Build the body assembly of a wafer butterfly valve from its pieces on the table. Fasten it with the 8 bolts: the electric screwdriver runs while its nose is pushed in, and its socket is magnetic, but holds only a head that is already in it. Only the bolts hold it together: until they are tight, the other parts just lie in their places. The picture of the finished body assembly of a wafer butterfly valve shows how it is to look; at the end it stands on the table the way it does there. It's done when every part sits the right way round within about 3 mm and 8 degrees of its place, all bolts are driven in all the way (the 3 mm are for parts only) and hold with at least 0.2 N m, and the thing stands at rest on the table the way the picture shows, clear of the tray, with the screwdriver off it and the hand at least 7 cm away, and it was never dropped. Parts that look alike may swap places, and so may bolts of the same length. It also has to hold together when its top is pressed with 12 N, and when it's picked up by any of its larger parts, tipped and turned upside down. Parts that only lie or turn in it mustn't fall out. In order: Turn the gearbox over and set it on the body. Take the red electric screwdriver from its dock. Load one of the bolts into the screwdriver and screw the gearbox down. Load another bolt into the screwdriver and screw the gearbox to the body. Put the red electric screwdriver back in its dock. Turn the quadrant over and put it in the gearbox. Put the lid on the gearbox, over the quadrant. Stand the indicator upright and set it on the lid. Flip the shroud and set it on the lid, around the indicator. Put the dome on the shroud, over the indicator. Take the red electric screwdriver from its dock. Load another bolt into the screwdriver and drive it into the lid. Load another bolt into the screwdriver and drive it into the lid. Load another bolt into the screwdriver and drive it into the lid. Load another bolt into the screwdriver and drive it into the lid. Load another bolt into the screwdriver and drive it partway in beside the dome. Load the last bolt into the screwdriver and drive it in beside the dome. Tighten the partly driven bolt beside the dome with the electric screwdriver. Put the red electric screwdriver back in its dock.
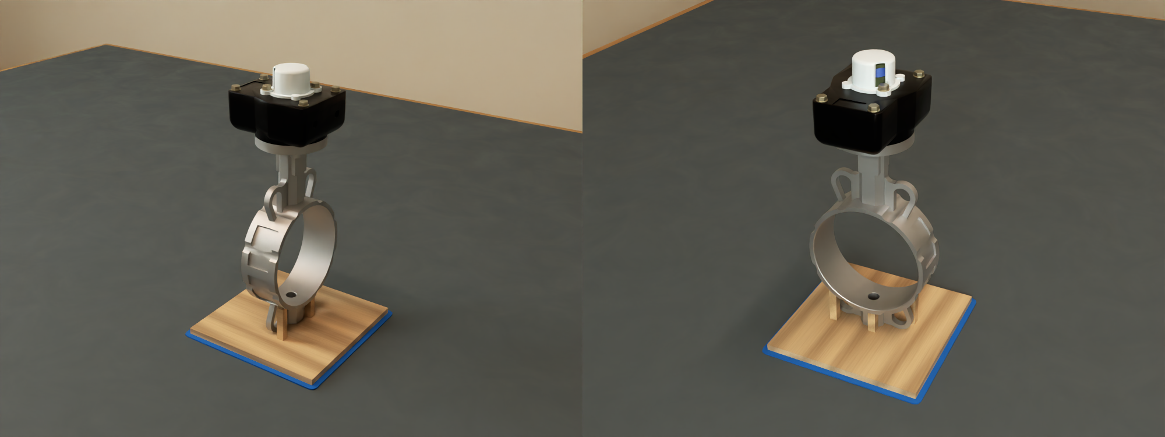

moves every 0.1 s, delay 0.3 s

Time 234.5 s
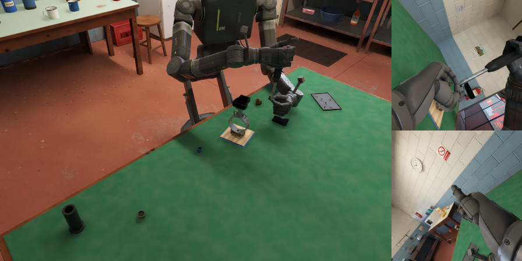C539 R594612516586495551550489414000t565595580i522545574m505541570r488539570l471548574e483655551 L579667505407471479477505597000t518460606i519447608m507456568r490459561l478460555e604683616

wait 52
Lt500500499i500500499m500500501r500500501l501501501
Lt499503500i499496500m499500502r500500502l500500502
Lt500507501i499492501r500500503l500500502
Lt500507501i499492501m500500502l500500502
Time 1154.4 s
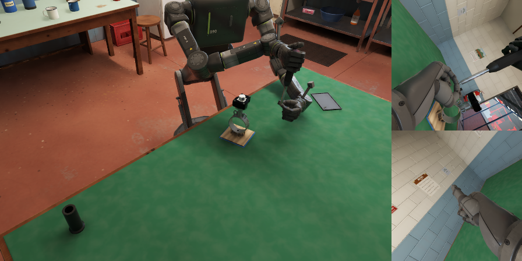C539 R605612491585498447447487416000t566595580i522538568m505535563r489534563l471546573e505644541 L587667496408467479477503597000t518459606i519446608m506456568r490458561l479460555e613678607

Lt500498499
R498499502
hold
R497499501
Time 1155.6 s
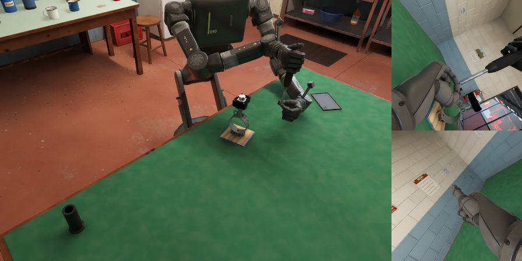C539 R605613491585498447447487416000t566595580i522538568m505535563r489534563l471546573e505645541 L587667496408467479477503597000t518459606i519446608m506456568r490458561l479460555e613678606

R498498501
R498496501
R498494501
R499492501
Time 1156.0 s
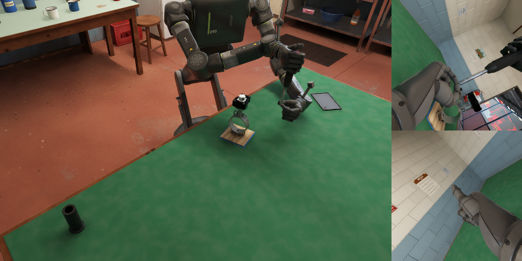C539 R605613491585498447447487416000t566595580i522538568m505535563r489534563l471546573e505645541 L587667496408467479476503597000t518459606i519446608m506456568r490458561l479460555e613678607

R499491501
R499493501
hold
hold
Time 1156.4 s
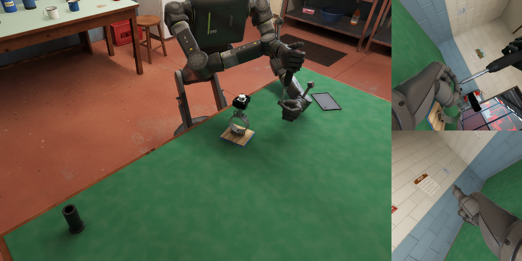C539 R605612491585498447447487416000t566595580i522538568m505535563r489534563l471546573e505645541 L587667496408467479477503597000t518459606i519446608m506456568r490458561l479460555e613678607

R498498501
hold
hold
hold
hold
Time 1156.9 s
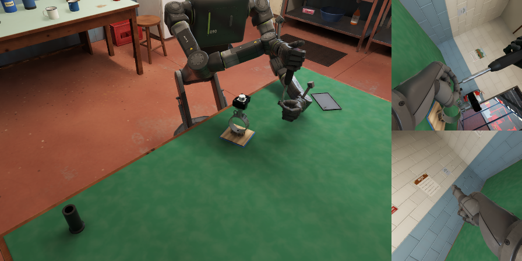C539 R605611491585498447447487416000t566595580i522538568m505535563r489534563l471546573e505644541 L587667496408467479477503597000t518458606i519447608m506456568r490458561l479460555e613678607

hold
hold
hold
hold
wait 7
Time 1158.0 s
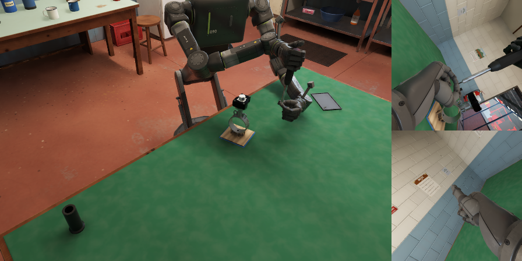C539 R605611491585498447447487416000t566595580i522538568m505535563r489534563l471546573e505644541 L587667496408467479477503597000t518458606i519447608m506456568r490458561l479460555e613678607

hold
hold
hold
hold
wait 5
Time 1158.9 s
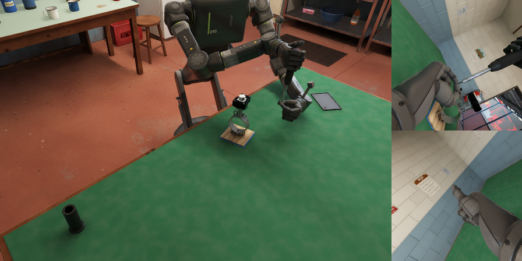C539 R605611491585498447447487416000t566595580i522538568m505535563r489534563l471546573e505644541 L587667496408467479477503597000t518458606i519447608m506456568r490458561l479460555e613678607

hold
hold
hold
hold
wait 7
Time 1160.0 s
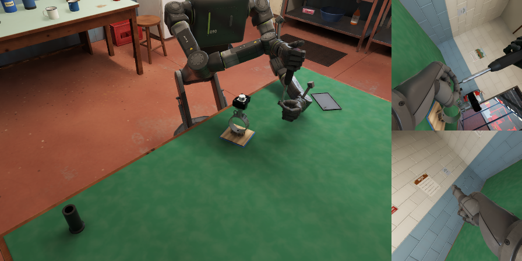C539 R605611491585498447447487416000t566595580i522538568m505535563r489534563l471546573e505644541 L587667496408467479477503597000t518458606i519447608m506456568r490458561l479460555e613678606

hold
hold
hold
hold
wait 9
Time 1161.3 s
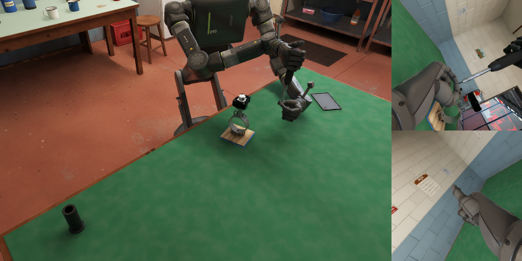C539 R605611491585498447447487416000t566595580i522538568m505535563r489534563l471546573e505644541 L587667496408467479477503597000t518458606i519447608m506456568r490458561l479460555e613678606

hold
hold
hold
hold
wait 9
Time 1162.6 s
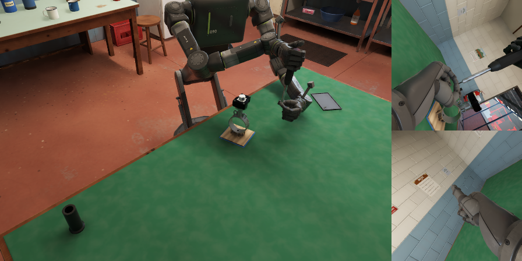C539 R605611491585498447447487416000t566595580i522538568m505535563r489534563l471546573e505644541 L587667496408467479477503597000t518458606i519447608m506456568r490458561l479460555e613678607

hold
hold
hold
hold
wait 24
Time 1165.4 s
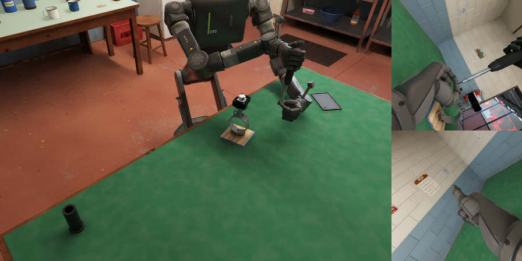C539 R605611491585498447447487416000t566595580i522538568m505535563r489534563l471546573e505644541 L587667496408467479477503597000t518458606i519447608m506456568r490458561l479460555e613678606

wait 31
Lt500500499m500500502r500501501l500500501
Lt500501500i500501500r500500502l500500502
Lt500504500i500496500m500500502
Lt500508501i499493500m500500502r500500502l500500502
Li499493500m500500502r499500502
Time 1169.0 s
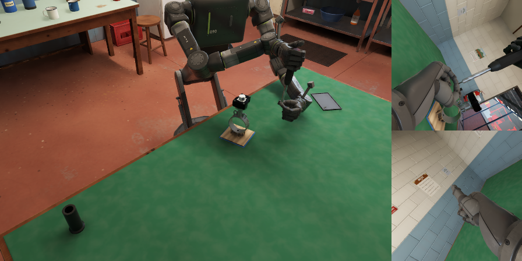C539 R605611491585498447447487416000t566595580i522538568m505535563r489534563l471546573e505644541 L587667496408467479477503597000t518458606i519447608m506456568r490459561l479460555e613678606

Lm500500502l500500502
Lt500502500m500500502r500500502
Lm500500502l500501501
R499496501 Lm500500502r500501501
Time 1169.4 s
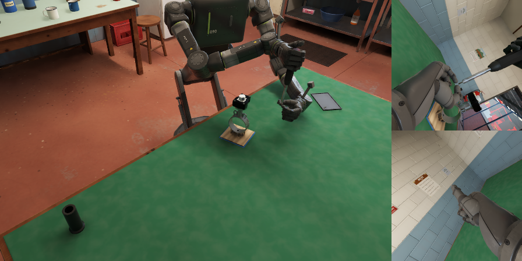C539 R605611491585498447447487416000t566595580i522538568m505535563r489534563l471546573e505644541 L587667496408467479477503597001t518465607i518441608m506456571r490459564l478460557e613678607

R498490501e500493497 Lr500501501l501501501
R497481501
R494471501500499501500
R488466500501497501500e493484491
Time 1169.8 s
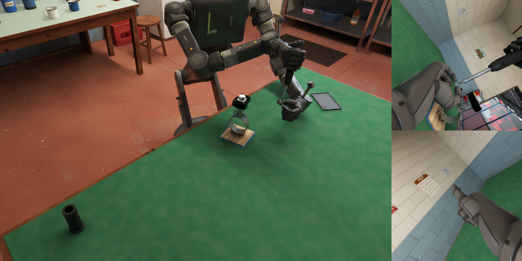C539 R605610491585498447447487416000t566595580i522538568m505535563r489534563l471546573e505644541 L587667496408467479477503597004t518467606i518439608m506456574r490459566l478461559e613678607

R473468497501495500500
R460475495501493499500e461496486
R452484494500492499500e450501487
R451490494500491499500
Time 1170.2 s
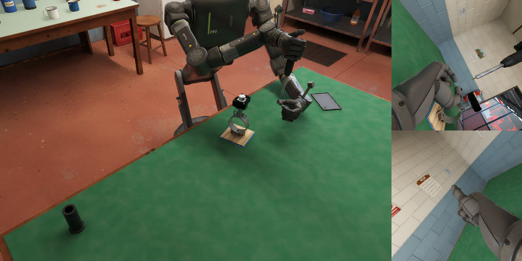C539 R602600491586499449450487415000t566595580i522538568m505535563r489534563l471546573e505639538 L587667497408467479477503597004t518467607i518439608m506456574r490460566l479461560e613678607

R450496494501490499500e442505495
R452497494501490498500
R455500495500492499500e446502502
R461502495500494499500
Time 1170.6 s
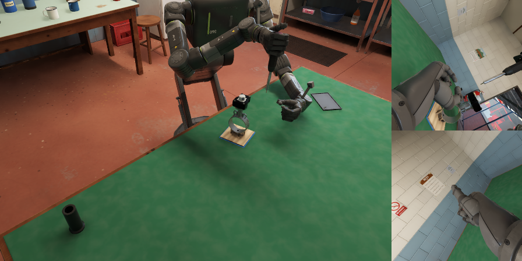C539 R584594488591497459459489409000t566595580i522538568m505535563r489534563l471546573e487639533 L587667496408467479477503597004t518467607i518439608m506456574r490460566l479461560e613678607

R470506497500496500500
R480509498500497500500e474505506
R490510500
R496508500
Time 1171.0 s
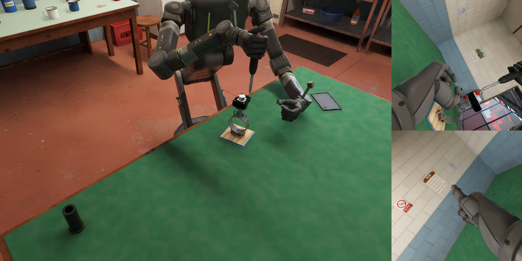C539 R566595486595495469468491406000t566595580i522538567m505535563r489534563l471546573e465641534 L587667496408467479477503597004t518467607i518439608m506456574r490460566l479461560e613678606

R500505501
R500503501
hold
L500499501
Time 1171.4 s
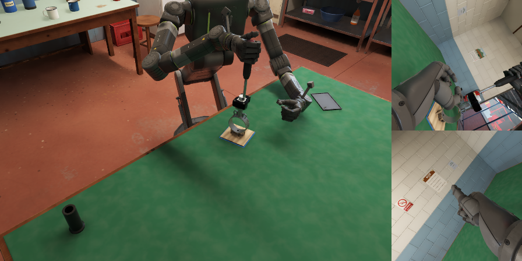C539 R563599486596495471470491405000t566595580i522538567m505535563r489534563l471546573e458644536 L587667496408467479477503597004t518467607i518439608m506456574r490460566l479461560e613678606

hold
hold
hold
hold
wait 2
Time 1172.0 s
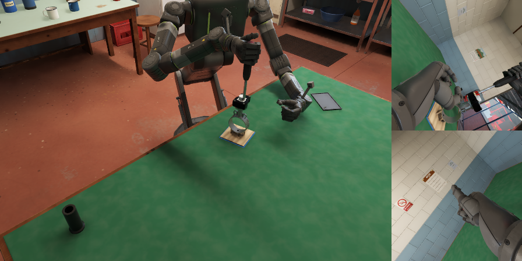C539 R563600485595495471470491405000t566595580i522538567m505535563r489534563l471546573e458644536 L587667496408467479477503597004t518467607i518439608m506456574r490460566l479461560e613678606

hold
hold
hold
hold
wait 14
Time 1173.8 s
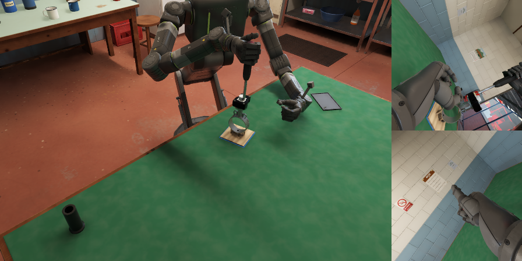C539 R563600485595495471470491405000t566595580i522538567m505535563r489534563l471546573e458644536 L587667496408467479477503597004t518467607i518439608m506456574r490460566l479461560e613678606

hold
hold
hold
hold
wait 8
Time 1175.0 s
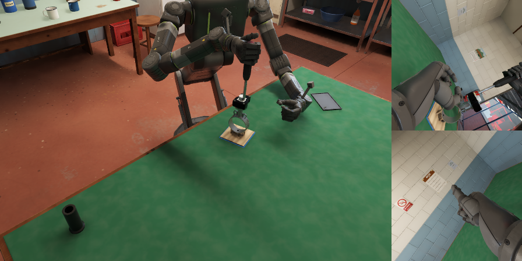C539 R563600485595495471470491405000t566595580i522538567m505535563r489534563l471546573e458644536 L587667496408467479477503597004t518467607i518439608m506456574r490460566l479461560e613678606

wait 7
R501499502501500501500
R501499502501500502500
hold
hold
R500498501
hold
hold
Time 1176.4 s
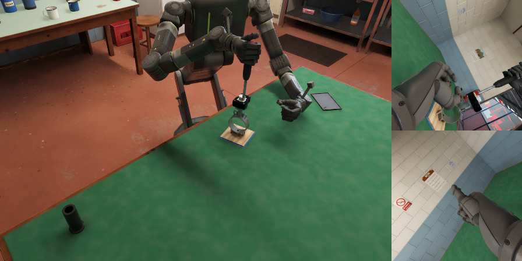C539 R563600486596496471470491405000t566595580i522538567m505535563r489534563l471546573e458644536 L587667496408467479477503597004t518467607i518439608m506456574r490460566l479461560e613678606

hold
hold
hold
hold
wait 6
